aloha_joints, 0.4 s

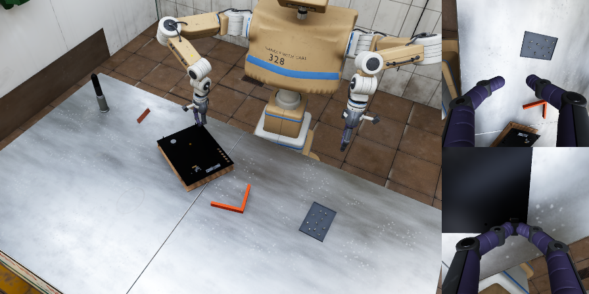R joints 105 50 -125 123 -68 -8 -71, 313 -345 59, 2 -6 -100, -63 -77 4, 0, tips 0 -9 145, 0 7 146. L joints 133 38 -116 114 -73 13 -15, 429 272 263, 28 -1 -96, 96 2 28, 27, tips 0 22 146, 0 -22 146. Torso joints 467. Base. Camera 1422 160 1270, -62 -22 -75, -34 94 0
[2.316, 0.662, -2.018, 1.983, -1.269, 0.233, -0.265, 0.22, 0.000, 0.022, 0.146, 0.000, -0.022, 0.146, 1.839, 0.874, -2.184, 2.150, -1.180, -0.146, -1.244, 0.00, 0.000, -0.009, 0.145, 0.000, 0.007, 0.146, 0.467, 0.000, 0.000, 0.000]

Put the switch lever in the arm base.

[2.316, 0.661, -2.017, 1.982, -1.269, 0.235, -0.266, 0.22, 0.000, 0.023, 0.146, 0.000, -0.022, 0.146, 1.838, 0.875, -2.184, 2.151, -1.181, -0.146, -1.245, 0.11, 0.000, -0.017, 0.146, 0.000, 0.016, 0.147, 0.467, 0.000, 0.000, -0.001]
